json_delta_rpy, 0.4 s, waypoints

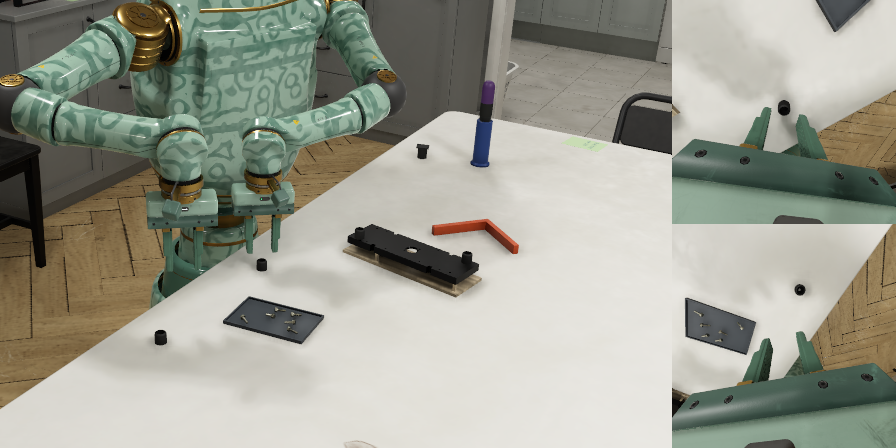R 430 -379 122, -1 1 -100, -50 -86 0, 34. L 345 -148 50, 0 0 -100, -50 -87 0, 36. Base. Camera 1615 -1150 851, -66 62 -42, 67 74 5

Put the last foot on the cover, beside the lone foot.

{"right": {"position": {"x": 0.0, "y": 0.0, "z": -0.1}}, "left": {"position": {"x": 0.8, "y": -0.7, "z": -34.0}}}
